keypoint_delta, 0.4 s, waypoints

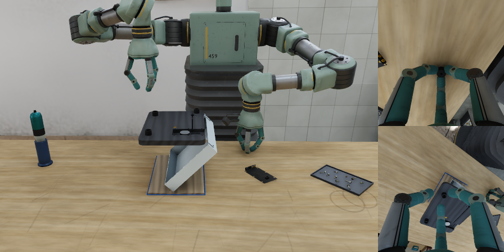R -143 255 998, 0 100 1, 100 0 -3, 34, tips 0 -25 146, 22 13 147, -22 13 147. L 208 502 1036, 0 100 1, -68 -1 73, 14, tips 0 16 144, 13 -7 144, -12 -7 144. Base. Camera 515, 0 37 93, 100 1 0

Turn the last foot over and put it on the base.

R500500500i500500500m500500500 L500492500510500490491500510t500495498i494504497m507504497 B500500500
